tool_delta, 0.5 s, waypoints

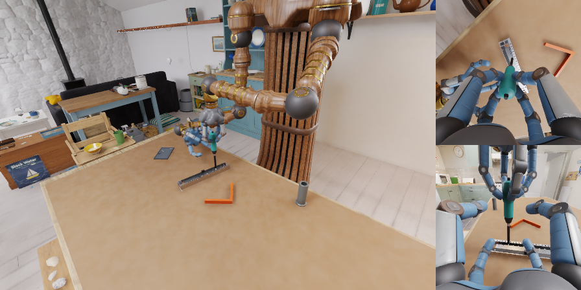R -113 578 1054, 64 0 -77, -55 71 -45, 118, tips 0 -72 179, 63 0 179, 0 65 179, -63 0 179. L -62 512 990, -3 100 9, 82 8 -57, 29, tips 0 24 177, 24 -2 179, -1 -25 179, -24 1 176. Base. Camera 737, -4 49 87, 100 7 0

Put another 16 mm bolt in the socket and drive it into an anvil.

R500501526500500500459t500523500i484500500m500482500r518500500 L500500499500500500485t499470481i459499471m498542470r543499466 B500500500
